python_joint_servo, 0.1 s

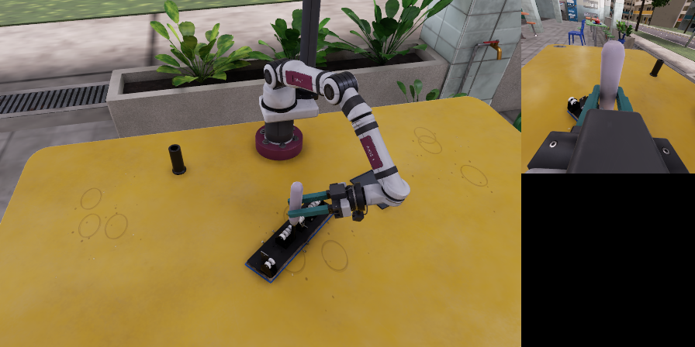R joints -19 67 63 -103 128 91, 440 -61 155, -22 -94 -27, -98 22 3, 29. Camera 1053 -237 860, -73 11 -68, 18 98 -2
arm.servo_j([-0.329, 1.171, 1.104, -1.800, 2.234, 1.583])
arm.gripper.move(0.029)

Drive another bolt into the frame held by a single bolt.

arm.servo_j([-0.329, 1.176, 1.107, -1.800, 2.231, 1.593])
arm.gripper.move(0.000)
